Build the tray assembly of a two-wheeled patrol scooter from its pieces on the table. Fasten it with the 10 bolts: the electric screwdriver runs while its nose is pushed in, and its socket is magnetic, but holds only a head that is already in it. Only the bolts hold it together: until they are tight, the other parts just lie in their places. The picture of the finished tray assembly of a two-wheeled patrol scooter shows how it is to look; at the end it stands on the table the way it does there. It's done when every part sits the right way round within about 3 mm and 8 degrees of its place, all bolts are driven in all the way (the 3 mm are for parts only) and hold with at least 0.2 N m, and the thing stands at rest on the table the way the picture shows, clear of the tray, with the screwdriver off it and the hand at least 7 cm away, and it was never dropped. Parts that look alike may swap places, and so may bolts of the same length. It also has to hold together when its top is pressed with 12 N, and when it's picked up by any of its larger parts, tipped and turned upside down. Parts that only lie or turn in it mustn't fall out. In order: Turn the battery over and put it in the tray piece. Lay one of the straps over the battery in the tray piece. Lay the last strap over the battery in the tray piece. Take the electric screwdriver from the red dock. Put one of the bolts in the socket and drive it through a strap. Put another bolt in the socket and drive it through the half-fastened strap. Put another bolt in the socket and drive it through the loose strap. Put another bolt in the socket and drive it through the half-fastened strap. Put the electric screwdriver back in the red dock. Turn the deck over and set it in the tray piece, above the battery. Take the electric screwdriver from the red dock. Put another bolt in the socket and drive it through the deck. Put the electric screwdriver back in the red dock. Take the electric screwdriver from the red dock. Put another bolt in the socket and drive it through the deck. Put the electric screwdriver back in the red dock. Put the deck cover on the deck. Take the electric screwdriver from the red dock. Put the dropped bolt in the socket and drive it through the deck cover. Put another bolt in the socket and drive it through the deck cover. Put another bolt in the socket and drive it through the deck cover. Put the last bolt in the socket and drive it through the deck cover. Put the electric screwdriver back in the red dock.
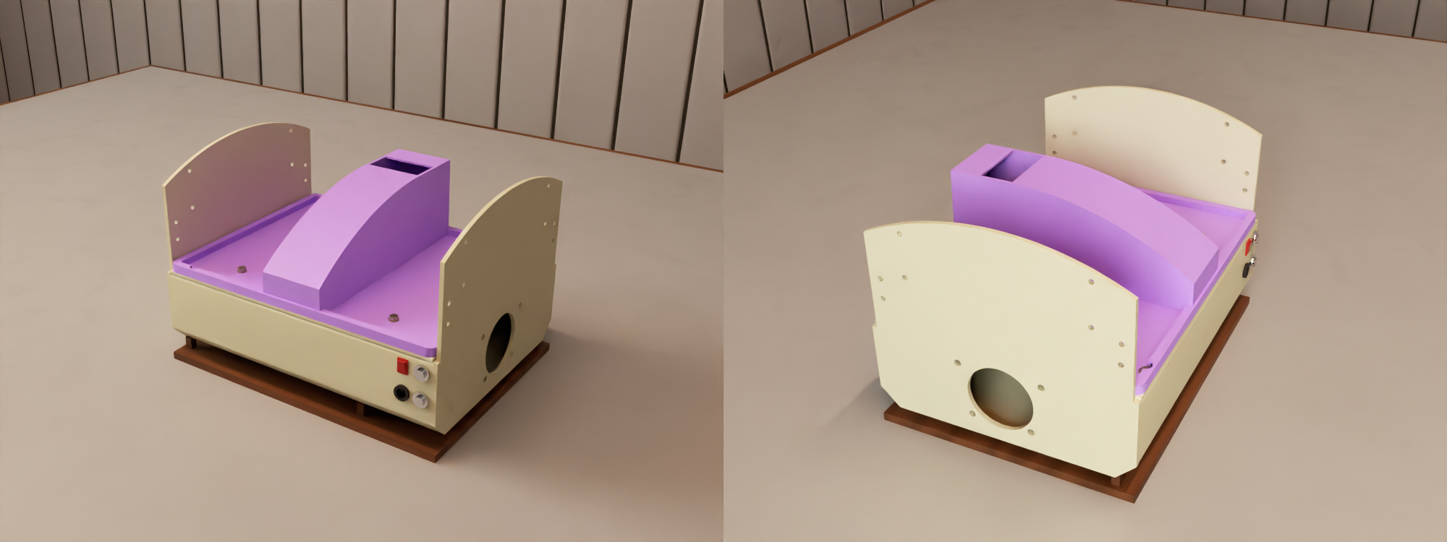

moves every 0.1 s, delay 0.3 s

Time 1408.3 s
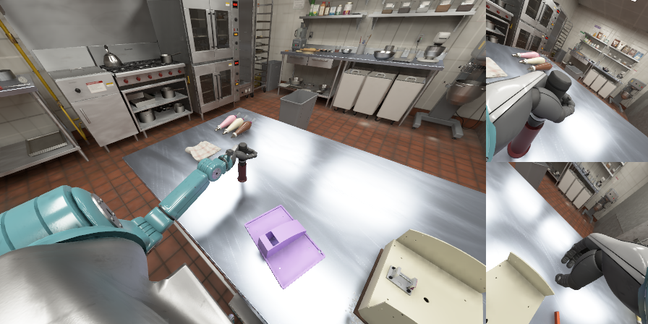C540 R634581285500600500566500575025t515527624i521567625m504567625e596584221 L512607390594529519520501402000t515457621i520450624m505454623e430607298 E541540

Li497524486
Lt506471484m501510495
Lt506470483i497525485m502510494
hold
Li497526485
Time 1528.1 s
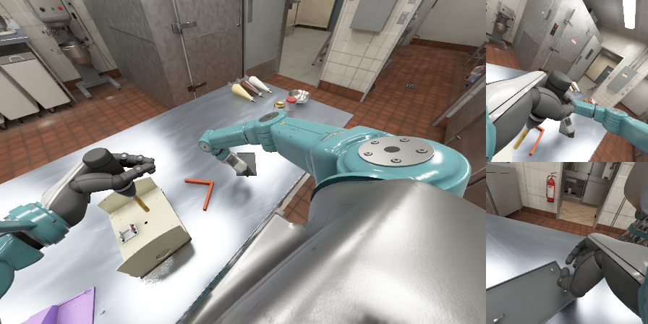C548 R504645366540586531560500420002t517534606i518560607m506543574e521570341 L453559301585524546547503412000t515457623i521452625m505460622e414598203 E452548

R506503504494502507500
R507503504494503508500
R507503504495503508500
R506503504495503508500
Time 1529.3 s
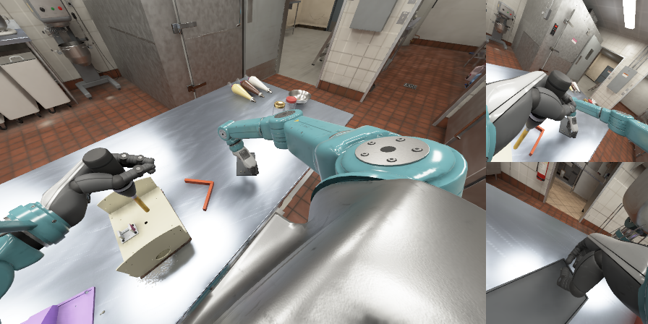C548 R510651370516598510553500415002t517534606i518560607m506543574e531570343 L453559301585524547547503412000t515457623i521452625m505460622e414598203 E452548

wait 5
R500502500
R501503500
R501503499
R500502499
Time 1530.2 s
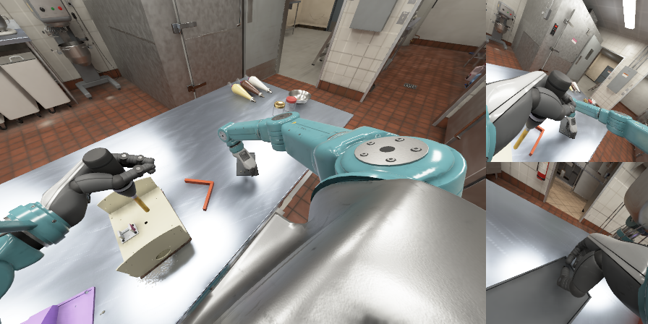C548 R510652370516598510553500415002t517534606i518560607m506543574e529571342 L453559301585524546547503412000t515457623i521452625m505460622e414598203 E452548

R500503500
R500500500i500500501
hold
hold
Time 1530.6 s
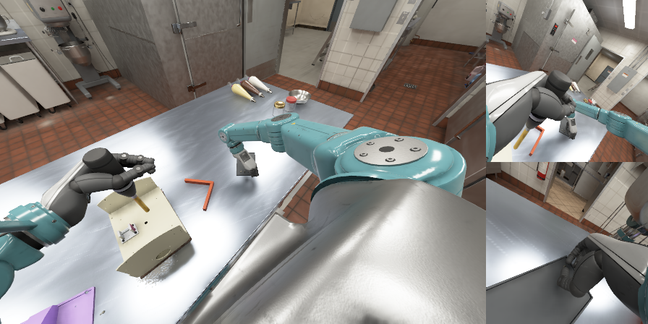C548 R510653370517598510553500415002t517534606i518560607m506543574e529572342 L453559301585524546547503412000t515457623i521452625m505460622e414598203 E452548

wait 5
Ri499500500
R499501501
R499501502
R498501503
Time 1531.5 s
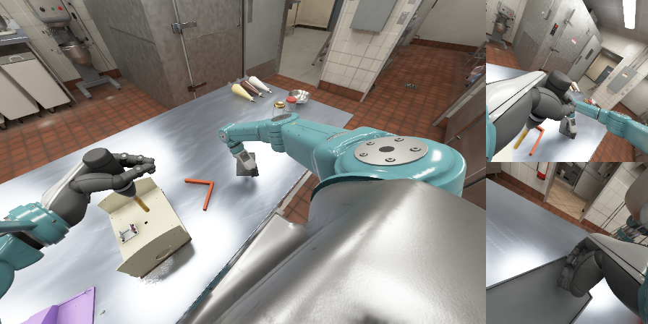C548 R510653370516598510553500415002t517534606i518560608m506543574e529572342 L453559301585524546547503412000t515457623i521452625m505460622e414598203 E452548

R498501504
R498500503
R498501503
R498501503
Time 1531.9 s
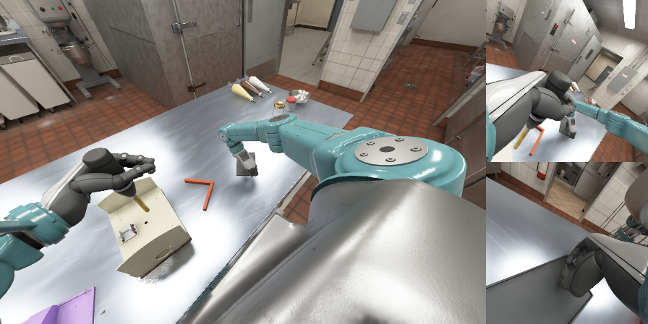C548 R509653371516598510553500415002t517534606i518560608m506543574e527572342 L453559301585524547547503412000t515457623i521452625m505460622e414598204 E452548

R498501503
R498501503i500499500
R498501504
R498501504
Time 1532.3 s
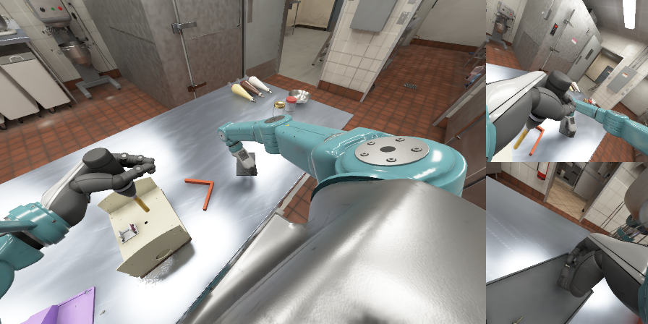C548 R508653372516598510553500415003t517534606i518560608m506543574e524573341 L453559301585524547547504412000t515457623i521452625m505460622e414598204 E452548

R498500503
hold
R500500501
hold
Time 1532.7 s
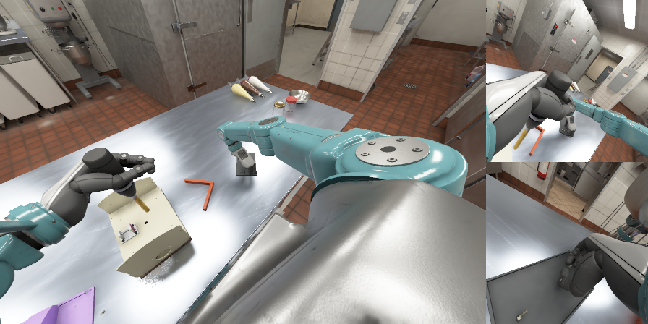C548 R508654373516598510553500415002t517534606i518560608m506543574e520573339 L453559301585524547547503412000t515457623i521452625m505460622e414598203 E452548

hold
Re502507497
hold
hold
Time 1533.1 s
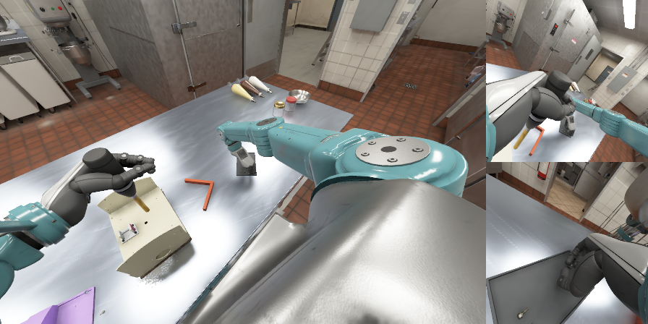C548 R507654374516598510553500415002t517534606i518560608m506543574e518573339 L453559301585524546547504412000t515457623i521452625m505460622e414598203 E452548

hold
hold
R500496499
R500491498500499500500
R501490497501496499500
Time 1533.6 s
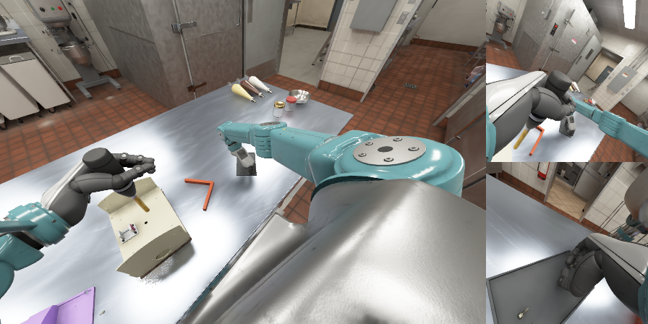C548 R507654374516598510553500415002t517534606i518560608m506543574e519575338 L453559301585524546547503412000t515457623i521452625m505460622e414598203 E452548

R499494496503493498500
R499497497503491498500
R499497497503491498500
R500497496503491498500
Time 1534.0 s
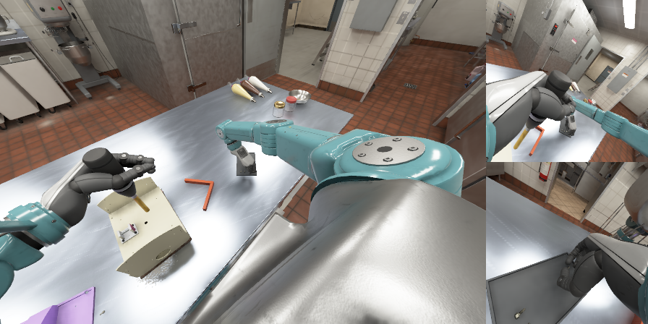C548 R507651373516598511554500416002t517534606i518560608m506543574e524574340 L453559301585524546547504412000t515457623i521452625m505460622e414598203 E452548

R500498495503490498500
R500498495503490497500
R500497496504491497500
R499497497504491498500
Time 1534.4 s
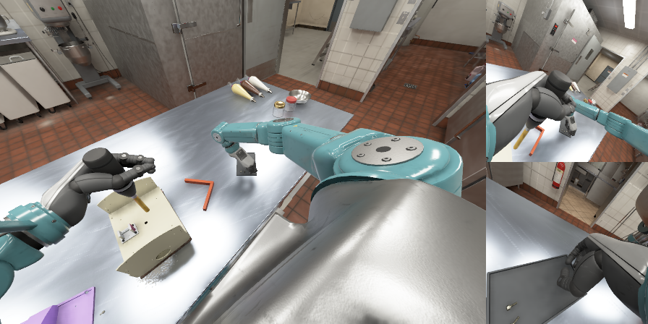C548 R507649372518597519566502425002t517534606i518560608m506543574e529574341 L453559301585524546547503412000t515457623i521452625m505460622e414598203 E452548

R499497497503491498500e503494503
R499497497503491497500
R499497497503490497500
R499497497503490498500e502495503
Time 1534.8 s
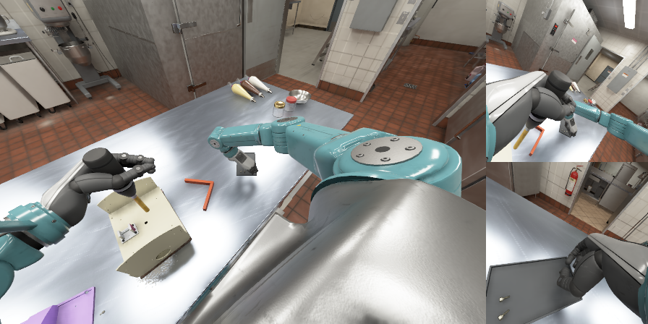C548 R507648370518595527576504436002t517534606i518560608m506543574e532574342 L453559301585524546547503412000t515457623i521452625m505460622e414598203 E452548

R499497497503491498500
R500497497504491498500e501493503
R500498496504490497500
R499498496503491497500e498492504
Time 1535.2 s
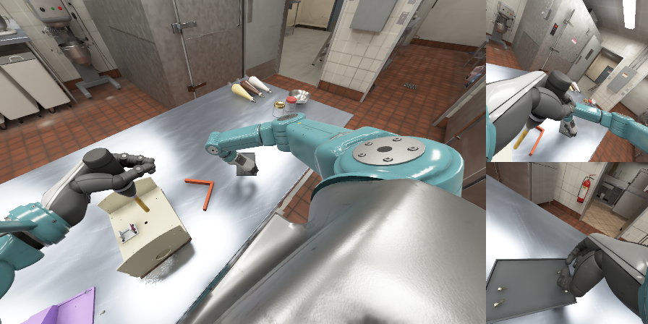C548 R506647369517593534585503448002t517534606i518560608m506543574e533572343 L453559301585524546547503412000t515457623i521452625m505460622e414598203 E452548

R499499496503491498500
R499498497503491498500
R500497496503491497500e500495501
R500498496503491498500
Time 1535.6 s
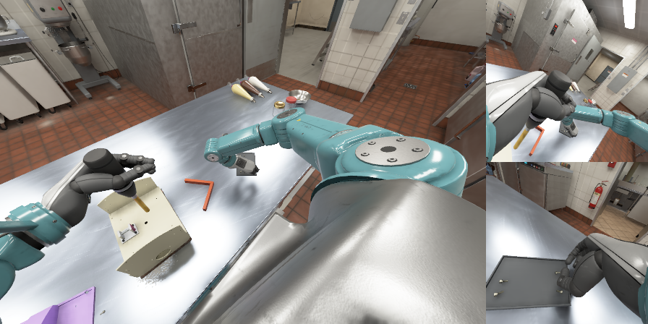C548 R506646368516590541592502460002t517534606i518560608m506543574e533569344 L453559301585524546547503412000t515457623i521452625m505460622e414598203 E452548

R500499497503492498500e498494502
hold
R499499499
R500500499500500500500
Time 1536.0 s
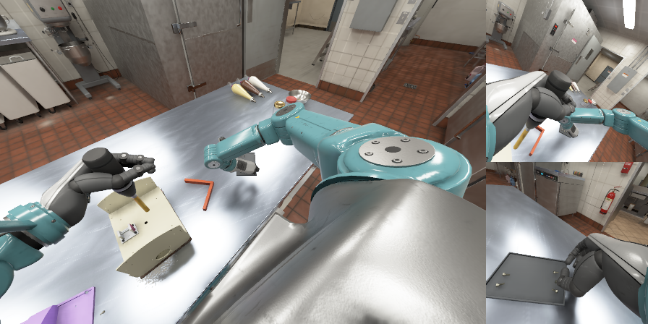C548 R505645367512587547596501473002t517534606i518560608m506543574e533567345 L453559301585524547547504412000t515457623i521452625m505460622e414598204 E452548

R500500500
hold
hold
hold
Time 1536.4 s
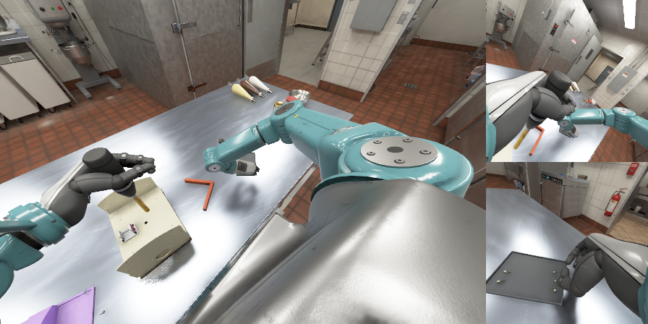C548 R505644366511587549597500477002t517534606i518560608m506543574e532566345 L453559301585524546547503412000t515457623i521452625m505460622e414598204 E452548

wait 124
R500500500500499500500
R501501501500495500500
R501502502500492500500
R501503503500491500500
R501503503500491500500
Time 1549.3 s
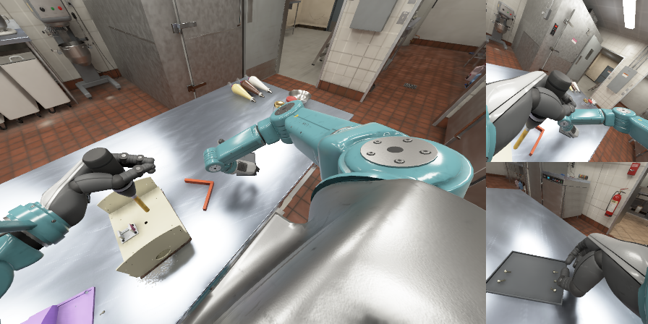C548 R505645366511587549598500479002t517534606i518560608m506543574e532566345 L453559301585524546547503412000t515457623i521452625m505460622e414598204 E452548

R502502503500491500500
R502502503500491500500
R501502503500490500500
R501502503500490500500
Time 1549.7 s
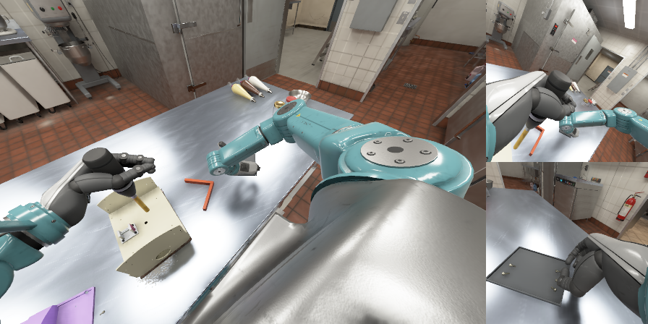C548 R506646368504587550600500492002t517534606i518560608m506543574e534565346 L453559301585524546547503412000t515457623i521452625m505460622e414598204 E452548

R501502503500491500500
R501503502500491500500
R501503502500490500500
R501503502500491500500
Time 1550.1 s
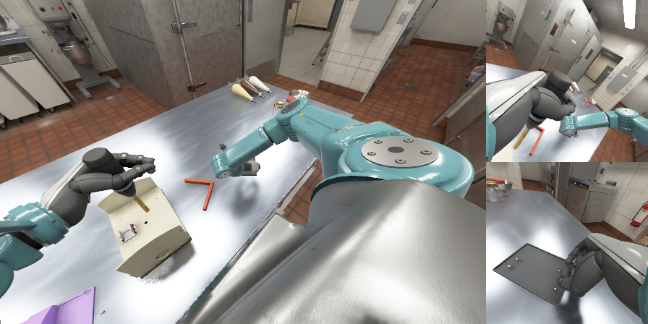C548 R506647369497587550600500506002t517534606i518560608m506543574e537565346 L453559301585524546547503412000t515457623i521452625m505460622e414598204 E452548

R501505503500492500500
R501507502500494500500
R502511501
R501512501500499500500
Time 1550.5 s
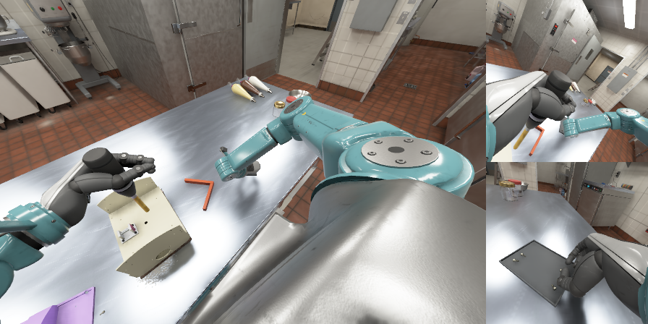C548 R506648370490587549598500520002t517534606i518560608m506543574e539564346 L453559301585524546547503412000t515457623i521452625m505460622e414598204 E452548

hold
hold
R500500499
hold
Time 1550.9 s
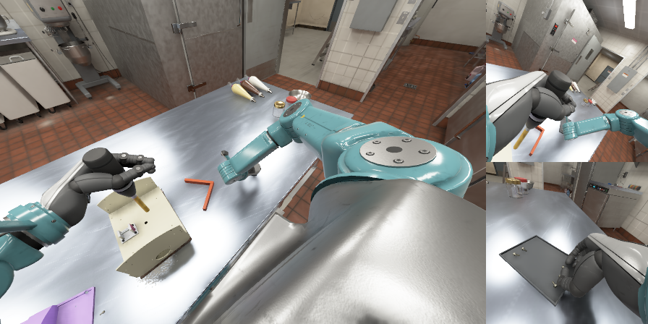C548 R506652371489587549597500524002t517534606i518560608m506543574e539566346 L453559301585524547547503412000t515457623i521452625m505460622e414598204 E452548

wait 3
R500501500
R500502500
R500503500
R500503500
R500500500
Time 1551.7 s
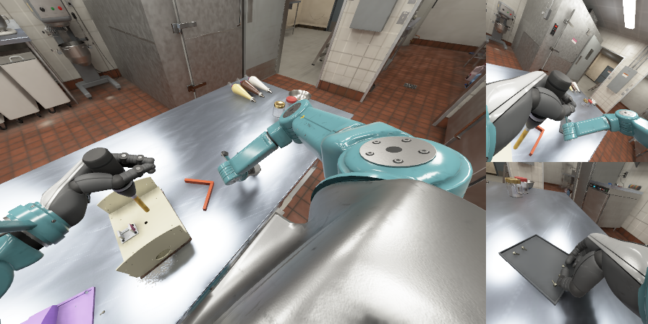C548 R506653371488587549597500524002t517534606i518560608m506543574e539566346 L453559301585524546547503412000t515457623i521452625m505460622e414598204 E452548

Rt500500501
hold
hold
hold
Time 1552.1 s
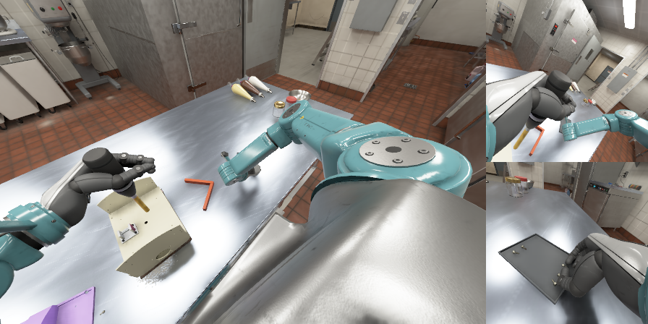C548 R506653370488587549597500524002t518535606i518559608m506543574e539566346 L453559301585524546547504412000t515457623i521452625m505460622e414598204 E452548

hold
hold
Rt500499500
hold
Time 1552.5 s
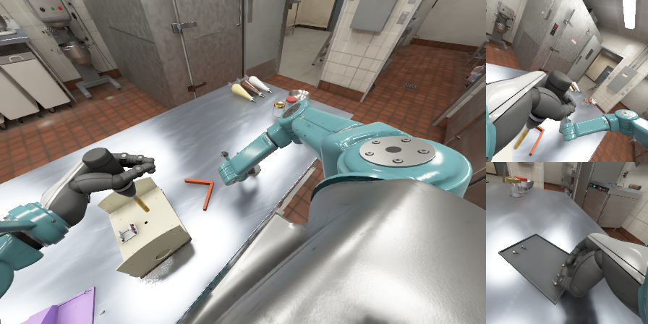C548 R506653371488587549597500524002t518535606i518559608m506543574e539566346 L453559301585524546547503412000t515457623i521452625m505460622e414598204 E452548

hold
hold
R499501499
hold
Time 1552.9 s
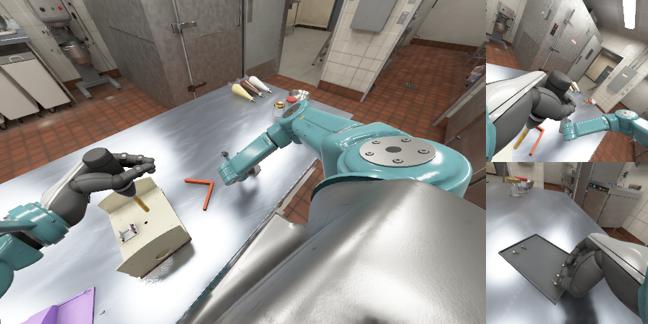C548 R506653371488587549597500524002t518534606i518559608m506543574e539566346 L453559301585524546547503412000t515457623i521452625m505460622e414598204 E452548

hold
R500501500
hold
Rt500501500
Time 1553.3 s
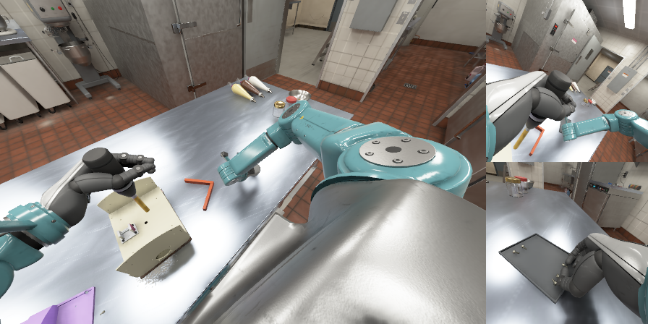C548 R506653370488587549597500524002t518534606i518559608m506543574e539566346 L453559301585524547547504412000t515457623i521452625m505460622e414598204 E452548

hold
Ri500501500
Ri500499500
Rt500501499i500498499
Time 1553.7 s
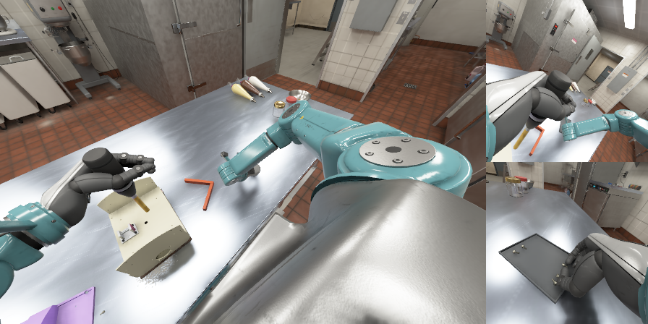C548 R506653370488587549597500524002t518534606i518559608m506543574e539566346 L453559301585524547547504412000t515457623i521452625m505460622e414598204 E452548

R500502500t500503498i501496498m500500497
hold
Rm500500497
Rt500501500i500499500m500500497
R501501500m500500497
